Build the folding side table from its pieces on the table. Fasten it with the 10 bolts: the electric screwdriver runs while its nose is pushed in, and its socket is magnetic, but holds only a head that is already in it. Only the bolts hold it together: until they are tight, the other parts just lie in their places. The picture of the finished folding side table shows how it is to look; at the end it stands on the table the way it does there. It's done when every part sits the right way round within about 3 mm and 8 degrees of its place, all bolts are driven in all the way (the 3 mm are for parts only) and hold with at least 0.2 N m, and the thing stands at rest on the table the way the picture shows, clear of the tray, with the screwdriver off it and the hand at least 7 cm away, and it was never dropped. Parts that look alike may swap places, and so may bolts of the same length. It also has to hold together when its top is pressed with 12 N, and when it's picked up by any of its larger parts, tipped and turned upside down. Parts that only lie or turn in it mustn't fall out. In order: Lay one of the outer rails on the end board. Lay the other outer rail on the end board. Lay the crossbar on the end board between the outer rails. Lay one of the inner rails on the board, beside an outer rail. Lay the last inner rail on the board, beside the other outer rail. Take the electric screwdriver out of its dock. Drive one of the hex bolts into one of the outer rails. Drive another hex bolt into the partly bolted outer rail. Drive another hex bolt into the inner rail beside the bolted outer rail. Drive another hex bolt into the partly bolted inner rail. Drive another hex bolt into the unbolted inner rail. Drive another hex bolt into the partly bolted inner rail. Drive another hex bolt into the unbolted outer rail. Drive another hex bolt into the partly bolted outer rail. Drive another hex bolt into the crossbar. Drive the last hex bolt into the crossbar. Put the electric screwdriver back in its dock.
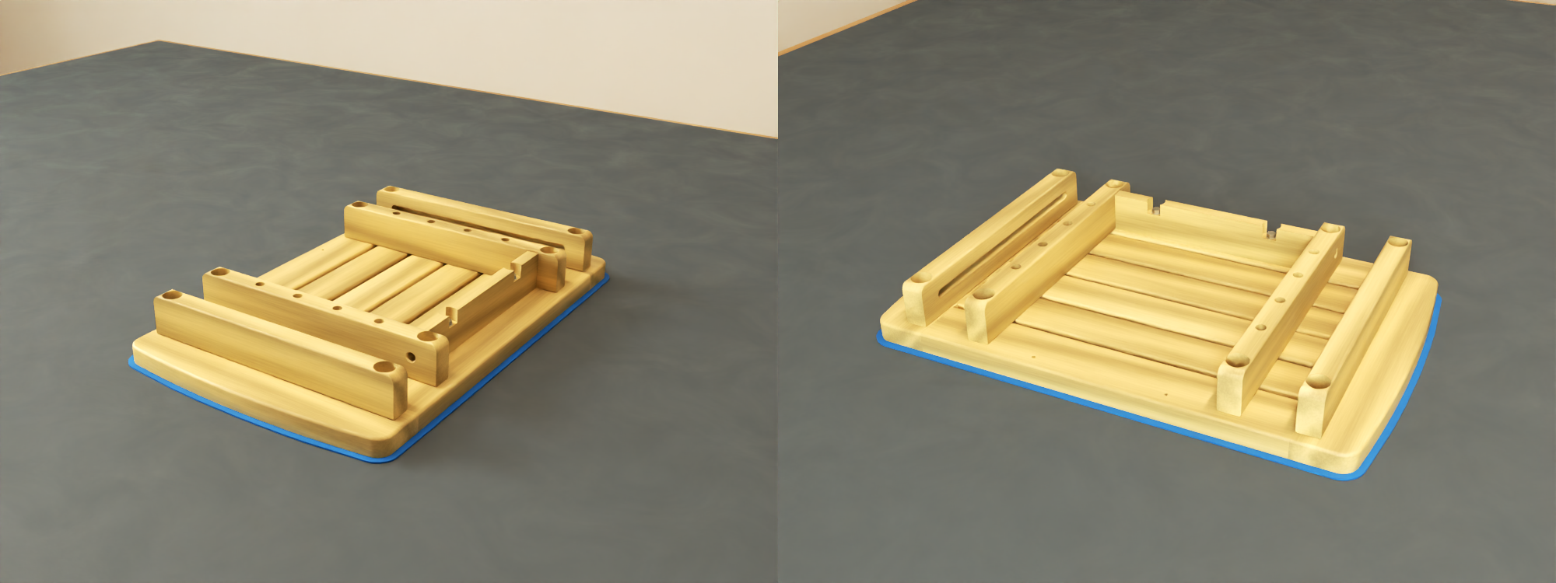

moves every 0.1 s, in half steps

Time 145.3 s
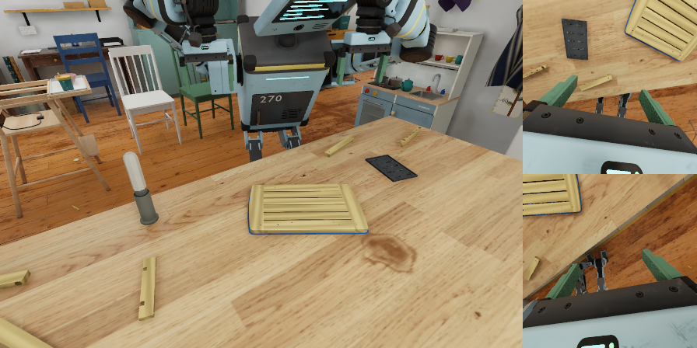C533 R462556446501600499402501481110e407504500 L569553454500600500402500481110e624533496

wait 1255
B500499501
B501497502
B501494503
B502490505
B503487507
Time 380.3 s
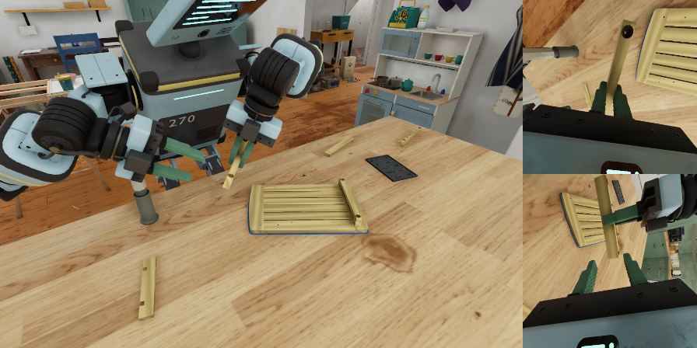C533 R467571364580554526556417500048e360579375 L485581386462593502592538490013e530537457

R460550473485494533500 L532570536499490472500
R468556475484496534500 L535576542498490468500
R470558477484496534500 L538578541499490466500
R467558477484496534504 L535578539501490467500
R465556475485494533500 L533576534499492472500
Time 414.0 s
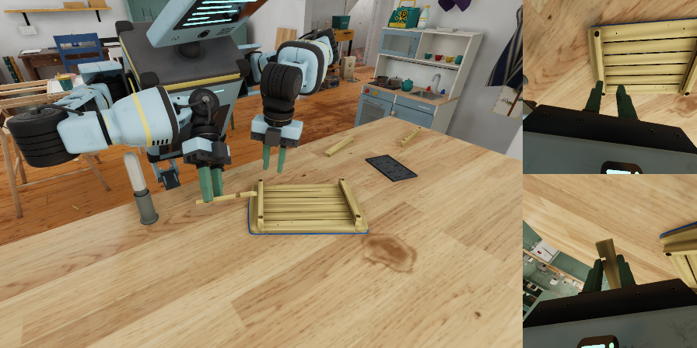C533 R475593369517570431545557569026e396555370 L507590398492600502595508471025e541532468

R545488529475474506500 L530438501503532508500
R545486531475472506500 L530436498502532510500
R543488530476472505500 L530436498502532510497
R545488529476474505500 L531440499503534508500
R546488530475474506500 L530440498503534508500
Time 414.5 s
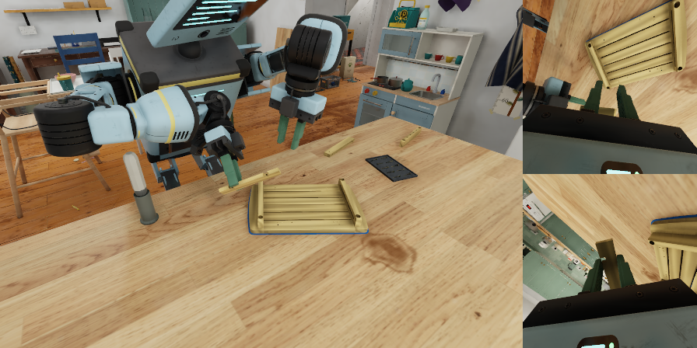C533 R487589377532553422524575561026e407551373 L516572398484598508580517443027e541530469

R545488531475474506500 L530442498502532507500
R545488531476474505500 L530452501502532507500
R545486531476474505500 L526468502502528507500
R546486533475474506500 L511506505503518506500
R545488534475472506500 L497536509501510501504
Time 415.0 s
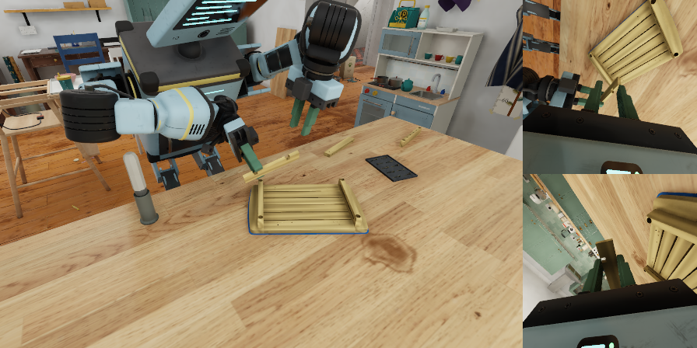C533 R500585386550536421506589545026e417547378 L521566399480597514563523426027e537530466

R545488534475472506500 L496540507500504500500
R543486533478474506500 L496526504
R539488529479478505500 L497512503500500500497
R532492525482480505500
R522494518487486502500
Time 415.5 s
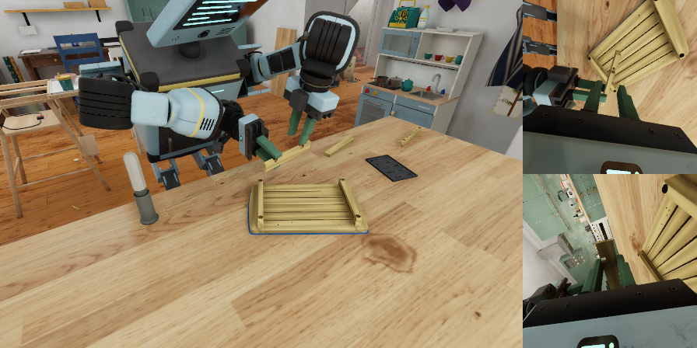C533 R510583394565524427493596526026e424543382 L520571400481597514562523425028e540532467

R512496511493492502500
R506498506
hold
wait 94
L500502500
L499508501
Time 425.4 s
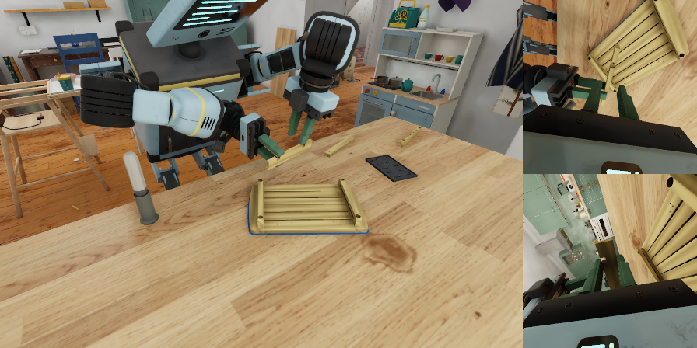C533 R511582395566523429492597524026e425542383 L520571400481597514562523425028e540532467

L496516504
L494528506501500501500
L493536507e511510505
L492540506
L492536506
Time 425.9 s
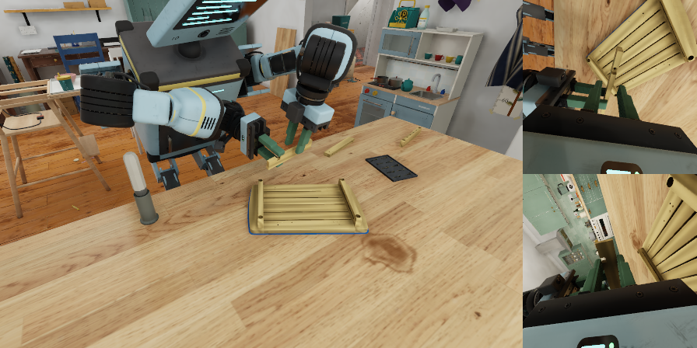C533 R511582395566523429492597524026e425542383 L519579401480597514562524425028e543535469

L494526503
L497516503
hold
hold
L500498500500500500472
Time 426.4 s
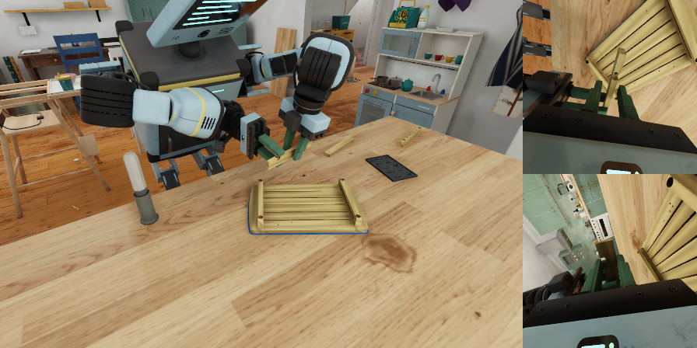C533 R511582395566523429492597524026e425542383 L518583402480597514562524425028e544537469

hold
L499500499
hold
hold
R501500501 L500500500
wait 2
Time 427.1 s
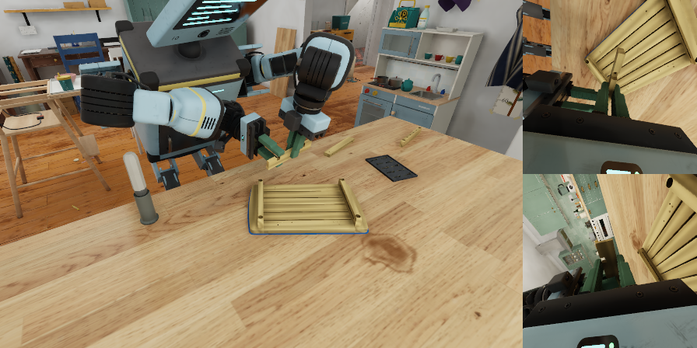C533 R511582395566523428493597524026e425542383 L518583402480597514562524425007e544537469

hold
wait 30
R501500501499498501520
hold
hold
hold
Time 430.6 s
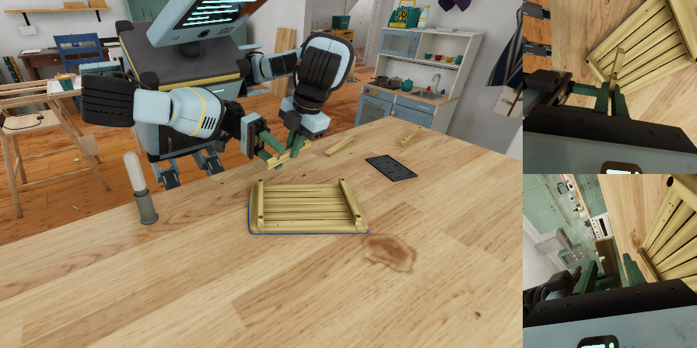C533 R511582395566523429492597524046e425542383 L518583402480597514562524425007e544537469

hold
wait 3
R496500502
R489498509
R481494520 L501502499
R470488532e504482507 L503506494497504500500
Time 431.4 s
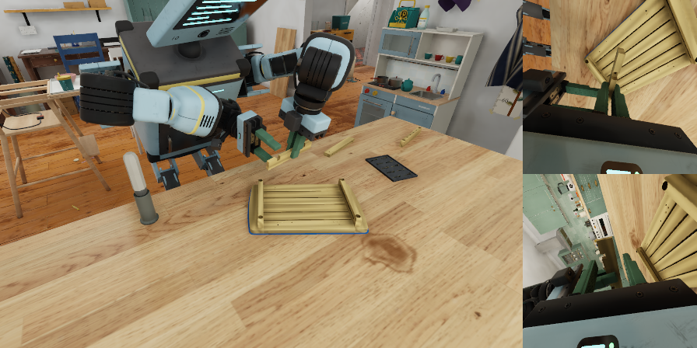C533 R508581398566523429492597523046e425541383 L518583401480597514562524425007e544537469

R458486535503504500500e503462514 L507514490496510502500
R443490523511510500500e495464509 L511522483494518500500
R434498500517518502500e477478495 L516534477492524500500
R434496476520524502500e466470492 L518532467486528500500
R437504465524526504500 L519546468487532499500
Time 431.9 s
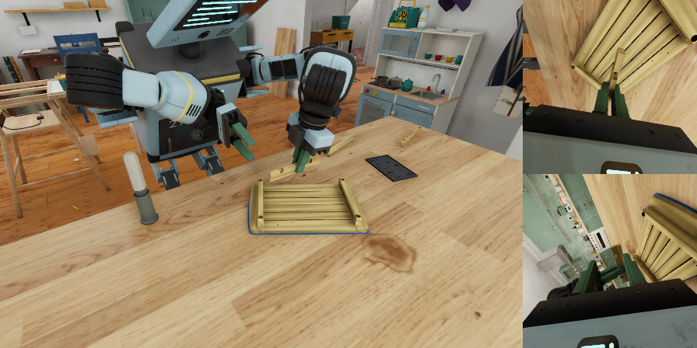C533 R492580399556534424495593537046e421533383 L522591395482598510544517412007e543542466

R442500462526526502500 L522538465486532500500
R442506462524526504500 L522544465487532499500
R442506459524526504500 L523546467487532499500
R441506461524524504500e443502479 L522546468486534500500
R441504463524524504500 L520548467486532500500
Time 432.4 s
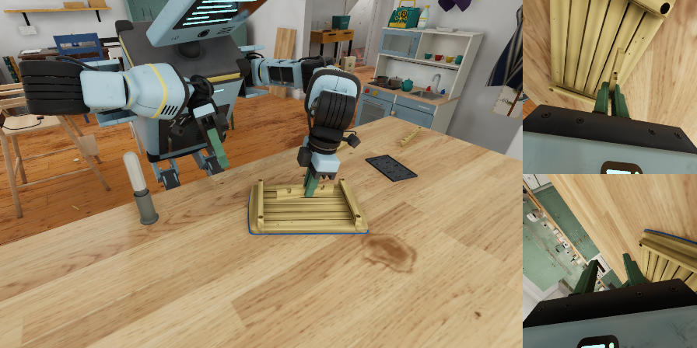C533 R476581388536553423504581558046e406534377 L528603386484599503514505401007e540549462

R442504465524526504500e442484492 L518550470489528500500
R444506463524526504500e439480495 L514552480492520500500
R444502463524524504500 L508544488494510500500
R441502463524524504500 L501536496
R440506465524526504500 L497532500
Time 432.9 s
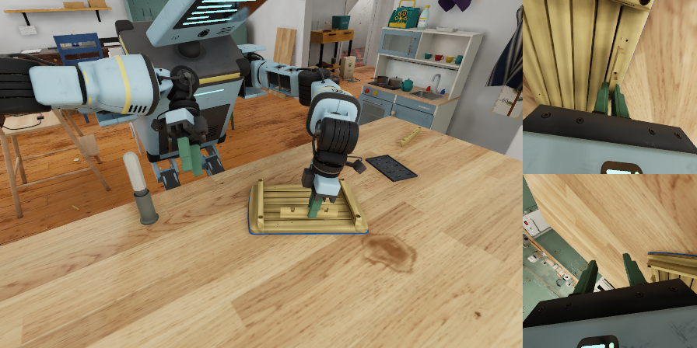C533 R459582378517571432517566573046e388532374 L530616382484599500501500400007e538557459

R441504466524526504500 L500520500
R443502468524524504500 L500514500
R444502466524524504500 L499506501
R444502466524526504500
R444502466524526504500e451506506
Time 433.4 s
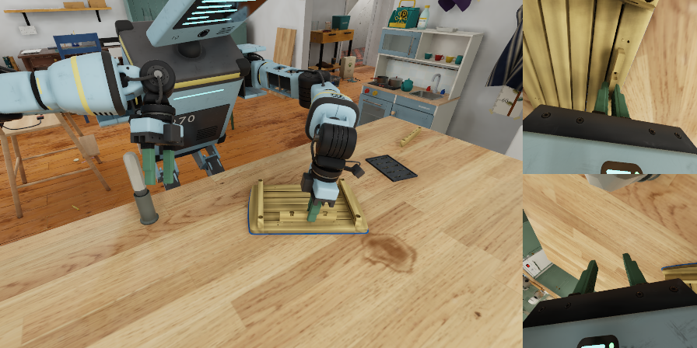C533 R444583369499586449534548581046e372536373 L530618382484599499502500400007e538559460

R445500467524526504500
R445500467524524504500
R448504470523522502500
R454502473518520504500
R464498480514518502500
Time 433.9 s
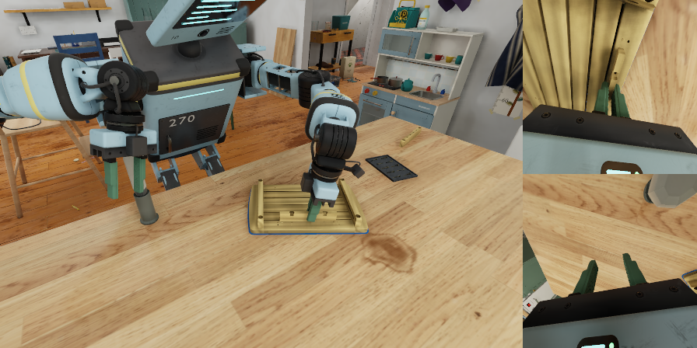C533 R430583361488594469550532580046e360539375 L530618382484599499502500400007e538559460

R476498488510512501500
R483500492507506501500
hold
hold
hold
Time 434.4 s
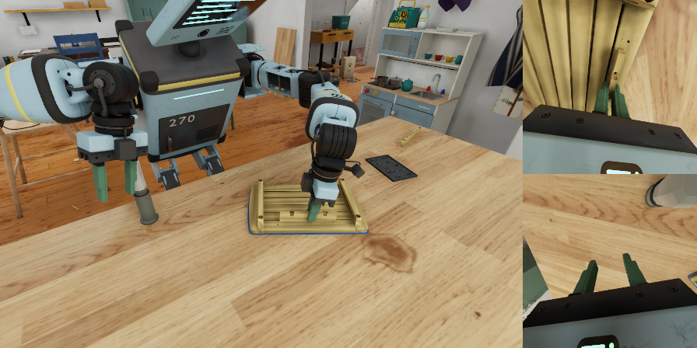C533 R427583359486596474553529579046e358541375 L530618382484599499502500400007e538558460

hold
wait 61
L500502500
L500504500501500499500
L501504501
L501504501
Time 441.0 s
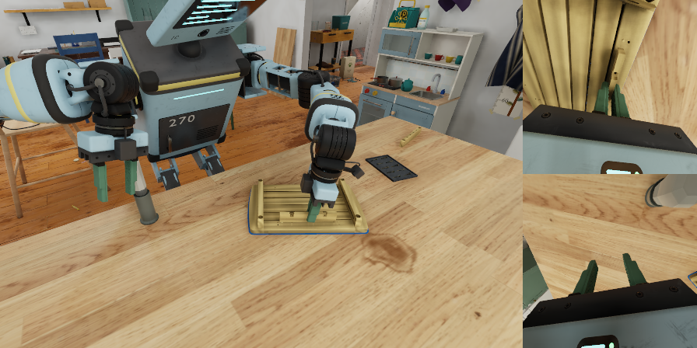C533 R427583359486596474553529579046e358540375 L530619382485599500502500400007e538559459

L503506500
L501508499
L500508500
L500506500
L500508500
L500510500
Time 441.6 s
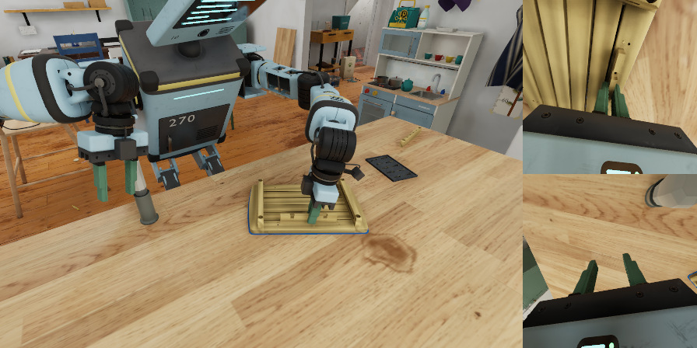C533 R427583359486596474553529579046e358540375 L530620382484599500502500400007e538560459

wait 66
L500506500
L500504500
L500500500
L500500500500500500514
L500498500500500500512
hold
hold
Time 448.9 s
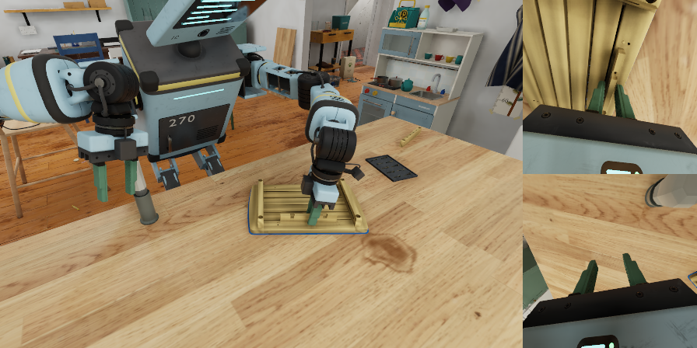C533 R427583359486596474553529579046e358540375 L530620382484599500502500400019e538559459

hold
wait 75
L500496500
L500486500
L500470500
L500454503
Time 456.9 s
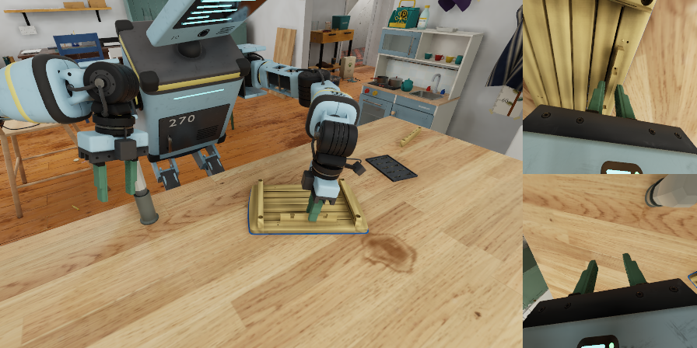C533 R427583359486596474553529579046e358540375 L530615382484599500502500400019e538558459

L506446517499496499503
L515448545499490499500
L524456567500484500503
L529468580501482499500e564470578
L530474584501482499503
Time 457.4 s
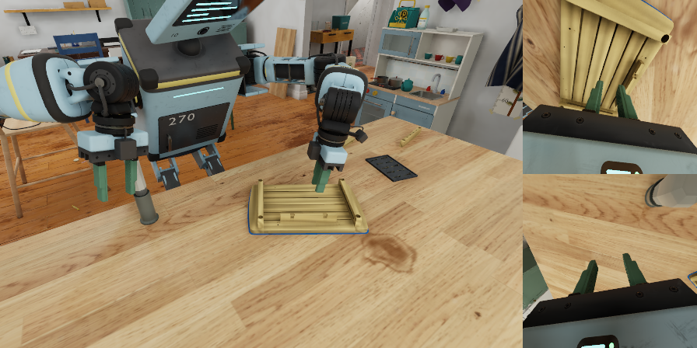C533 R427583359487596474553529579046e358540375 L536603398487599497514499401028e551549474

L530478584503482500500
L530484584503480500503
L530482584501480499500
L531486587501480499503e535486585
Re501506501 L533494587503480500500
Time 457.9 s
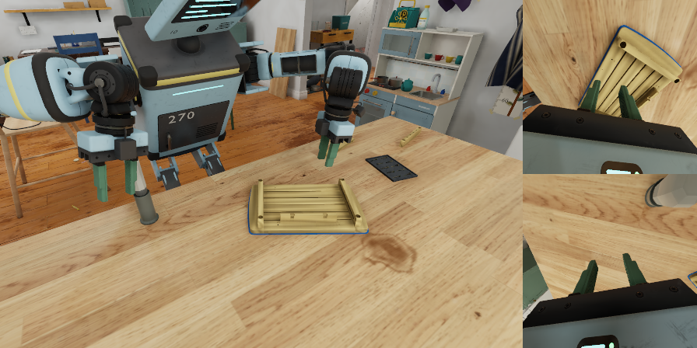C533 R427583359487596474553529579046e358539376 L544598421488599496532500405034e564545497

L535498588501480499503e525498587
Re501506501 L532504588503482497500
L529504586501482499503e514502587
Re503506500 L531518590503480500500
L533516581501480499503e502512588
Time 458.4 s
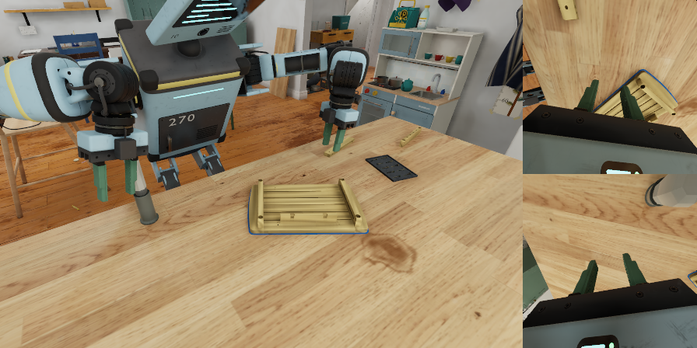C533 R427583359486596474553529579046e358539376 L553601446491599495550500413043e569547523

Re501506499 L530526584504482498500
L530520581501482499503e494518585
Re500492500 L532526583501482499500
L530534584503482497503e487532584
L529528577500482497500
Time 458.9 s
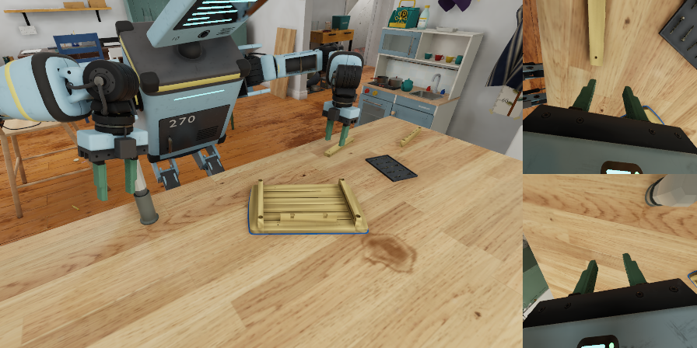C533 R427583359486596474553529579046e358540376 L562608468494600494564500423049e567552546

L525534576503482500500
L521526565501486499500
L516524553501490499503
L509516537501492499500
L506508520
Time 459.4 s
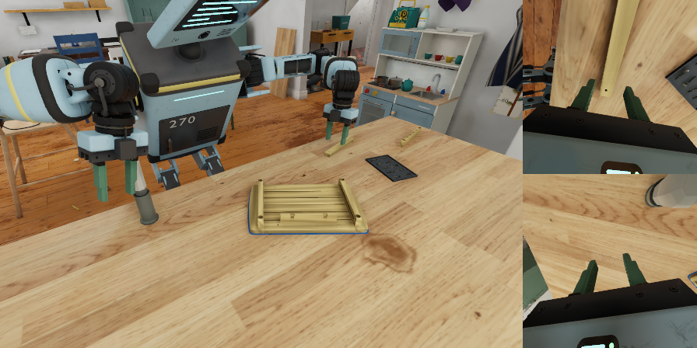C533 R427583359486596474553529579046e358541376 L566614483495600495572500431052e561559562

L503504508500498500500
L501500501
hold
hold
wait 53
L500504500
